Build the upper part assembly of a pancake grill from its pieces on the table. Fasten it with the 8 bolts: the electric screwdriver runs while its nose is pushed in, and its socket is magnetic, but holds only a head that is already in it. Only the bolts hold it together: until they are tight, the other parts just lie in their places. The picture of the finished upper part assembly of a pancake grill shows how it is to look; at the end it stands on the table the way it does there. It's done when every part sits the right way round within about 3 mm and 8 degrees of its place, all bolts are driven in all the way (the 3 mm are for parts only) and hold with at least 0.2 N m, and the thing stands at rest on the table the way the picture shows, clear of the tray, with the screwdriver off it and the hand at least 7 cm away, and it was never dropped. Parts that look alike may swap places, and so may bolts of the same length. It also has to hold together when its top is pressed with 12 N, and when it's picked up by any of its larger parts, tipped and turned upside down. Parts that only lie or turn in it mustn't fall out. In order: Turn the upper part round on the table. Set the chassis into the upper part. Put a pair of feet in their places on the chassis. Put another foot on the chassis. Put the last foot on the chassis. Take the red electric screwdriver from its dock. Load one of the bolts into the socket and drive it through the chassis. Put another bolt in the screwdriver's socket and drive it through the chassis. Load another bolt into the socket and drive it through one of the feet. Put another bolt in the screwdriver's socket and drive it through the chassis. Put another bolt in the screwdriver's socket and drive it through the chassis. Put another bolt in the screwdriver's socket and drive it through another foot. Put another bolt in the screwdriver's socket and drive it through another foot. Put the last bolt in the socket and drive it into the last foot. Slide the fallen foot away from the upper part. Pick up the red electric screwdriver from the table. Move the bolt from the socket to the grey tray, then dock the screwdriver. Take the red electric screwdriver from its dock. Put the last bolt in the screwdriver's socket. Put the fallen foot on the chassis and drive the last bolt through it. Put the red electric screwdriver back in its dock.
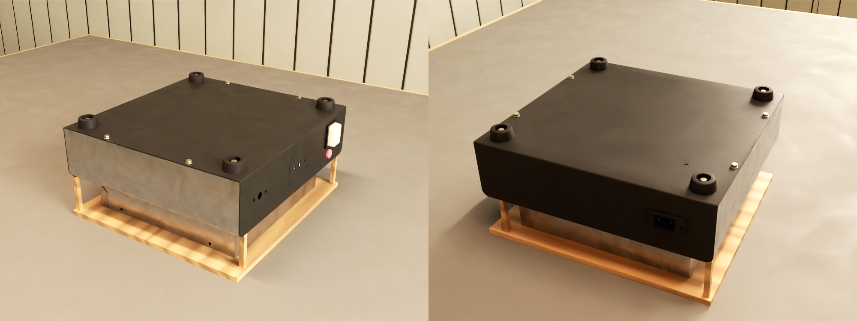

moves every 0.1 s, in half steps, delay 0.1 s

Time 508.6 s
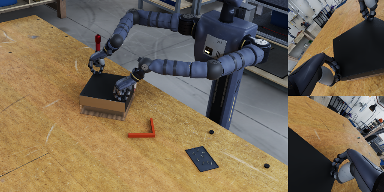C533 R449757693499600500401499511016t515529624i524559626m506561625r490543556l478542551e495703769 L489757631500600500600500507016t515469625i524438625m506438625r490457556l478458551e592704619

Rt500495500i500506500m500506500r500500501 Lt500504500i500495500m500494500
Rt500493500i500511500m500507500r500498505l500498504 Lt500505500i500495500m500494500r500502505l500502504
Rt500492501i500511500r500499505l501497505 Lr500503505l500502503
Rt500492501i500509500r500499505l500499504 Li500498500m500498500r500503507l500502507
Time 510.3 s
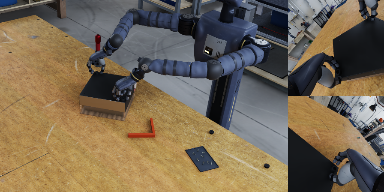C533 R449757693499600500401499511035t515520624i524570625m506570625r490541566l479539560e495703769 L489757631500600500600500507030t515476625i524431625m507430625r490460565l478461559e592704619

hold
Rt500498500
hold
Rt499499500
hold
hold
hold
Rt500499500
hold
hold
hold
Rt500500501
hold
hold
Rt500500499
Rt500500499
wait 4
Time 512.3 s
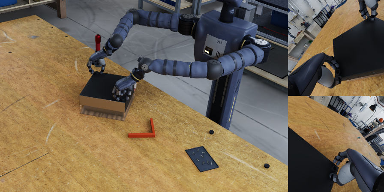C533 R449757693499600500401499511034t515522624i524570625m506570625r490541566l479539560e495703769 L489757631500600500600500507030t515476625i524431625m507430625r490460565l478461559e592704619

hold
hold
hold
hold
hold
Rt500501501
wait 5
L498496499
Rt500501499 L499490498
L507482496500496500500
L517476490500492500500t500501500i500499500m500499500
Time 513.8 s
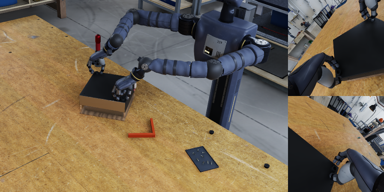C533 R450757693499600500401499511033t515522625i524570625m506570625r490541566l479539560e495703769 L489756631500600500600500507030t515476625i524431625m507430625r490460565l478461559e592703619

L534478482500486500500
Rt500501500 L550482476500480500500t500502500i500499500
L569492469500472500500e554472446
Re500492500 L582502465500466500500i500499500m500499500
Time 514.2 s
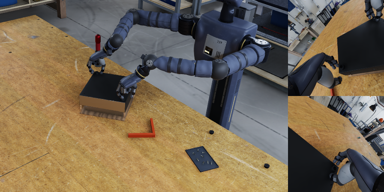C533 R449757693499600500401499511034t515522624i524570625m506570625r490541566l479539560e495703769 L496751627500600500599500517032t514476625i524430625m507430625r490460565l478461559e598699612

L587510462501464498500e564482447
L587512462501464498500t501501500i500499500m500499500
Rt500502500 L590520460501464498500i500499500
L588514458501464498500i500499500m500499500
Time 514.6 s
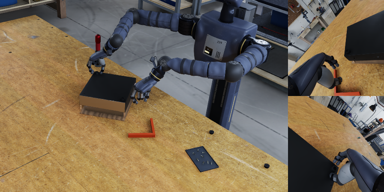C533 R449757693499600500401499511033t515523624i524570625m506570625r490541566l479539560e495702769 L514753620500600500591500542034t515478625i524429625m507429625r490460566l478461559e612695601

L588516458501464498500t500501500e560494469
Re500500500 L588518460501462498500t500501500i500499500m500499500
L586518459501462498500
L586520457501464498500t500501500i500499500m500499500
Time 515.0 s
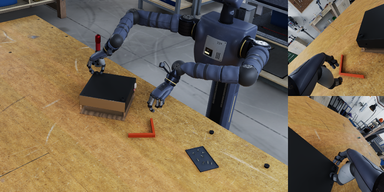C533 R450757693500600500401499511032t515524624i524570625m506570625r490541566l479539560e495703769 L534756611499600500576501565036t515479625i524428625m507428625r490460566l478461559e626694594

Rt500502500 L588524458501464498500t500501500
L586520459501464498500t500502500i500499500m500499500
R498504499500500500500 L585518461501464498500e556504486
Rt500501501 L583518461501464498500t500501500
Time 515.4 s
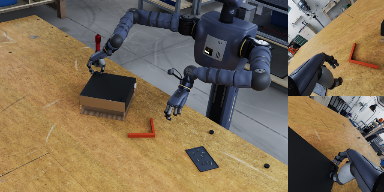C533 R450757693499600500401499511031t515524624i524570625m506570625r490541566l479539560e495702769 L552760602499600500556500583038t515480625i524427625m507427625r490460566l478461559e639696589

L586518459501464498500
L588518460501464498500i500499500m500499500
R499504502 L586516459501464498500e559504496
Re499508502 L583516461501464498500
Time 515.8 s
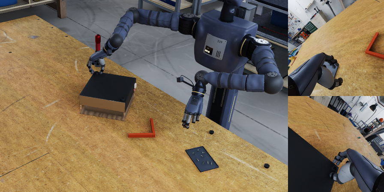C533 R450757693500600500401500511031t515524625i524570625m506570625r490541566l479539560e495701768 L571763594500600500532500595039t515480625i524426625m507426625r490460566l478461559e653698587

Rt500501499 L583516461499464498500e560506502
Re500510500 L585516461499462498500
L586510459500462500500
L588514460500464500500
